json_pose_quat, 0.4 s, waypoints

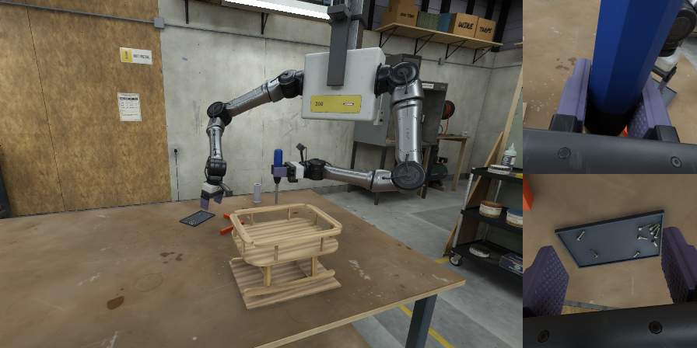R 379 -433 104, 1 -20 -98, 100 3 1, 80. L 311 -147 285, 67 -74 0, -74 -67 0, 32. Base. Camera 1157 301 519, -83 -50 -25, -52 85 3
{"right": {"position": [0.379, -0.433, 0.104], "rotation": [0.075, 0.691, 0.715, -0.068], "gripper": 0.080}, "left": {"position": [0.311, -0.147, 0.285], "rotation": [0.287, 0.648, -0.287, 0.645], "gripper": 0.032}, "base": [0.000, 0.000, 0.000]}

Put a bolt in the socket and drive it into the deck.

{"right": {"position": [0.379, -0.435, 0.095], "rotation": [0.089, 0.684, 0.719, -0.083]}, "left": {"position": [0.311, -0.148, 0.286], "rotation": [0.287, 0.647, -0.287, 0.645], "gripper": 0.020}}
